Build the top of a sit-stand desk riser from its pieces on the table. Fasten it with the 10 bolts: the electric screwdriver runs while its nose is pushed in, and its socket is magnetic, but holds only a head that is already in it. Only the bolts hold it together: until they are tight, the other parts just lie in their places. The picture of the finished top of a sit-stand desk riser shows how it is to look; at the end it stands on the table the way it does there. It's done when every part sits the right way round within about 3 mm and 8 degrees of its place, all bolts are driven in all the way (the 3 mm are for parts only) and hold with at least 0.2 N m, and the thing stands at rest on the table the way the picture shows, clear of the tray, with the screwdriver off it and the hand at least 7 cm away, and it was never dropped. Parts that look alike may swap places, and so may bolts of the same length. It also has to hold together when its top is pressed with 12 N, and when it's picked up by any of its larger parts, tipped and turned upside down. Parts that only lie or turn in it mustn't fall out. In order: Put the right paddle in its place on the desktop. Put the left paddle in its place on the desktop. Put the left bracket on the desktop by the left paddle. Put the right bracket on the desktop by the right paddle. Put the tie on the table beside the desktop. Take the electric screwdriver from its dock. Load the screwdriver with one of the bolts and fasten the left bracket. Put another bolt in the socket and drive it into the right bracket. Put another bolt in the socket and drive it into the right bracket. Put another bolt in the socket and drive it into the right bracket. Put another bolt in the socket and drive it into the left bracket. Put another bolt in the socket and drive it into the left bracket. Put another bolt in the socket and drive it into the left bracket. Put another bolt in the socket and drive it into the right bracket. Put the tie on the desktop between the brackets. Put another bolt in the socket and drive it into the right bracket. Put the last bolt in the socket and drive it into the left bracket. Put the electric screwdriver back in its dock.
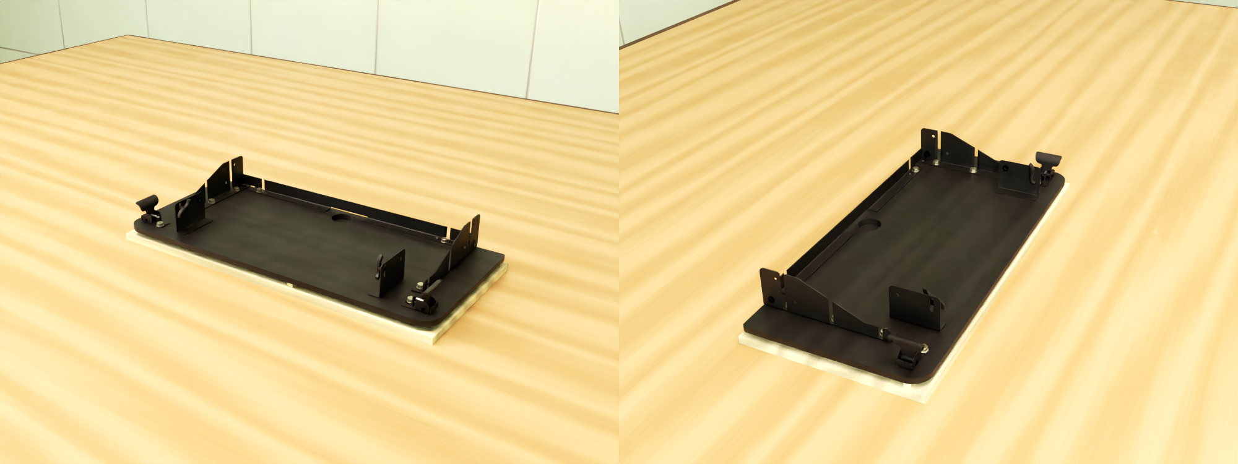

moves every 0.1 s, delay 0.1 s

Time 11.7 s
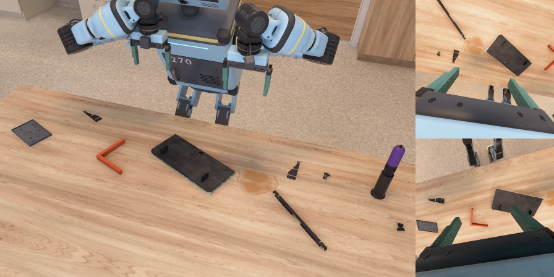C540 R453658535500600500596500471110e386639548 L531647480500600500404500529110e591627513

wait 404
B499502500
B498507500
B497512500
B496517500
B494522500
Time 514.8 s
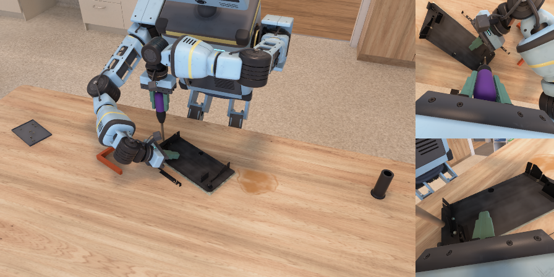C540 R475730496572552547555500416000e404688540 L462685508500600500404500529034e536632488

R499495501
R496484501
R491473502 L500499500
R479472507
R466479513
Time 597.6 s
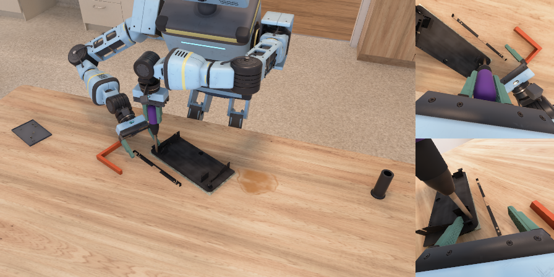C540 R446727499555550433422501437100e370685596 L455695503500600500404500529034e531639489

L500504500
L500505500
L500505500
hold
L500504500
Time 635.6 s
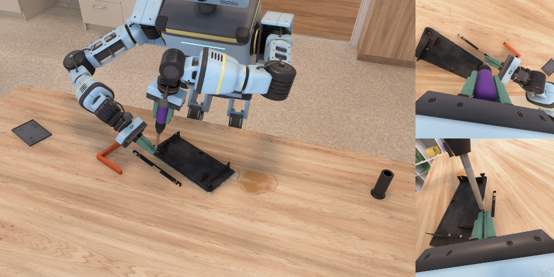C540 R456718488576553462455501411002e374680573 L465678483477597511407475528034e553639482

hold
L500500499
L500500499
L500500500
L500501501
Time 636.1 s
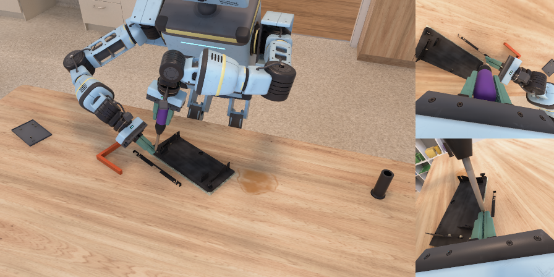C540 R456718488576553462455501411002e374680573 L465679483477597511407475528034e553639482

L500501501
L500502500
L499503500
L499504500
R501497500 L499504501
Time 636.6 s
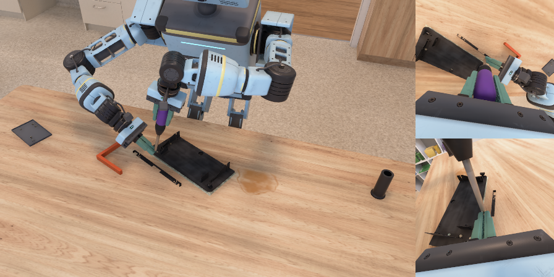C540 R456719488575554463455501411002e374680573 L465680483477597512407475528034e553640482

L499505501
L499506501
R501497500499500498500
R501497499498500496500
R501496499496500493500
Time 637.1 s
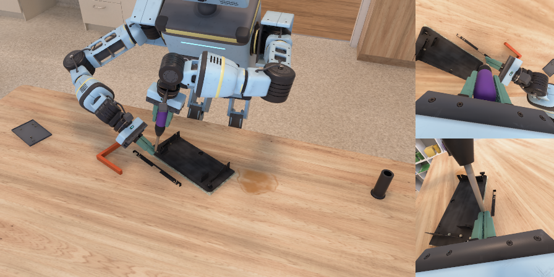C540 R456719488575554462455501411001e374680573 L465681484478597512407475528034e553641482

R501497499495500491500 L500504501
R501498499495500490500 L499504501
R502498500495500490500
R501498500495500490500
R501498499495500490500 L499503500
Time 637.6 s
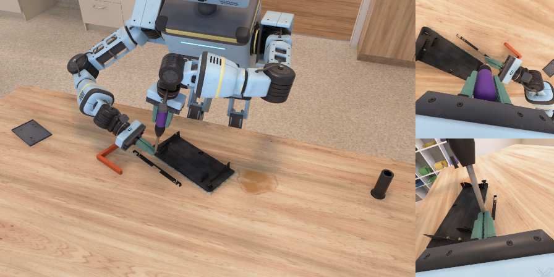C540 R456719488582540459455501411002e375687578 L465682483478597511407475528034e553641482

R501498499495500492500
R501498499496500494500
R502498500498500496500
hold
L500501501
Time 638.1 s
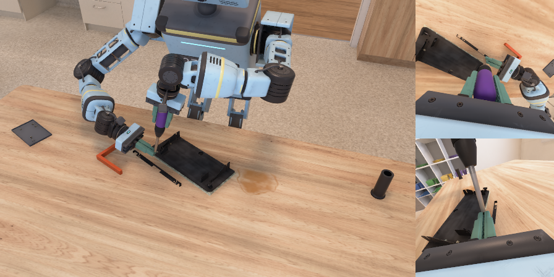C540 R456719487586526456454500411002e379694581 L465682483477597511407475528034e553641482

L500499501
L500499501
hold
R500499500
hold
hold
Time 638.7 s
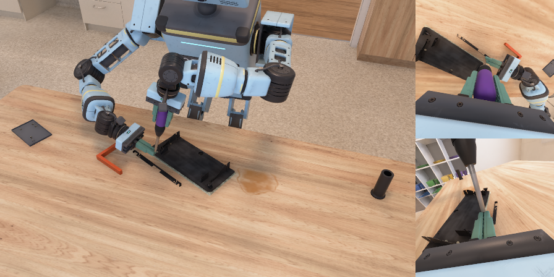C540 R456718487586526456455501411001e379694581 L465681483478597511407475528034e553641482

hold
hold
hold
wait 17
R501499500500500499514 L500500501
R501499500500500499511 L501499500
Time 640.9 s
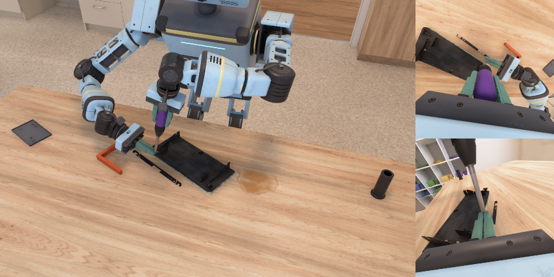C540 R456719487586526456455501411002e379694581 L465681483477597511407475528034e553641482

hold
L500498500
hold
hold
R497500502
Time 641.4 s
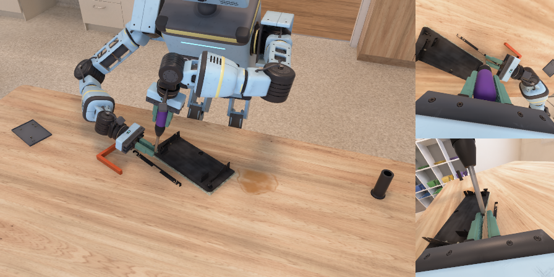C540 R457718487586525456455501411012e379694581 L465681483478597511407475528034e553641482

R493499504
R491497505 L502495500
R490496506 L505488499
R492497505 L514484495499500499500
L526486490498500496500e518487499
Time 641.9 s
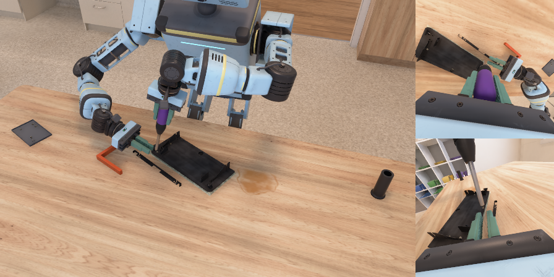C540 R452717489586525456454501411012e377693584 L467678483478597511407475528034e554640482

R503499501501499503500e497494496 L536491485497500494500
R508496501502497507500 L542496483497500493500
R514493502503495512497 L544499483496500493500
R524500506506493518506 L545510484497500493500
R526500505506491522500 L543510484496500493500
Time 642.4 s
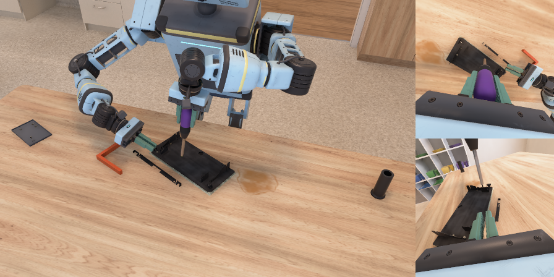C540 R457716491584539462460499408007e375688581 L488676475490599505405488529034e567634482

R527505506507489524500 L542514485496500493500
R527511507508489524492 L534518488497500494500
R527516508508489524500 L524522491499500496500
R523520507508490522500 L514522495499500498500
R518522506507491517500 L506518499
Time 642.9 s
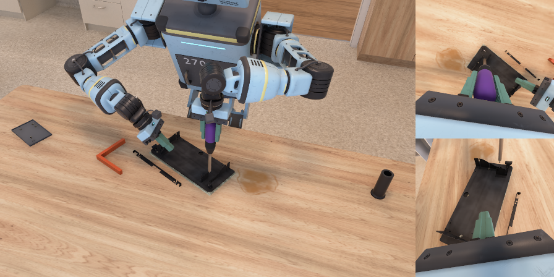C540 R472721495563576486480498402000e380676558 L506686468499600500404499529034e581638483

R512520504504494511500 L501511500
R506516502e510500490 L500506501
R501510501 L500503501
R500504500500500500500 L500502500
L500502500
